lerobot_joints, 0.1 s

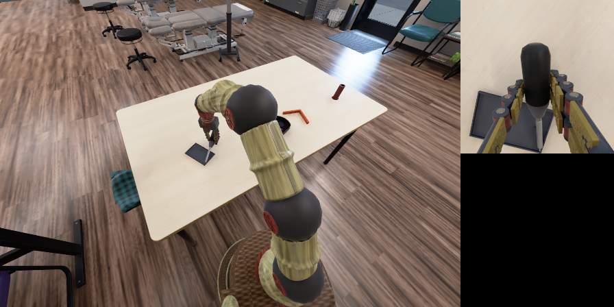R joints -19 30 17 80 -7 47 -133, 696 198 59, 13 -6 -99, -40 -92 0, 36. Torso joints 71. Base. Camera 52 184 793, 58 -8 -81, -13 -99 0
{"j1.pos": -18.6, "j2.pos": 30.5, "j3.pos": 16.9, "j4.pos": 79.9, "j5.pos": -7.2, "j6.pos": 46.8, "j7.pos": -132.9, "grip.pos": 27, "t1.pos": 71.1, "forward.pos": 0.0, "left.pos": 0.0, "turn_left.pos": 0.0}

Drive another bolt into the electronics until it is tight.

{"j1.pos": -19.0, "j2.pos": 30.0, "j3.pos": 17.2, "j4.pos": 80.5, "j5.pos": -7.9, "j6.pos": 46.3, "j7.pos": -132.3, "grip.pos": 0, "t1.pos": 71.0, "forward.pos": -0.1, "left.pos": 0.1, "turn_left.pos": 0.0}
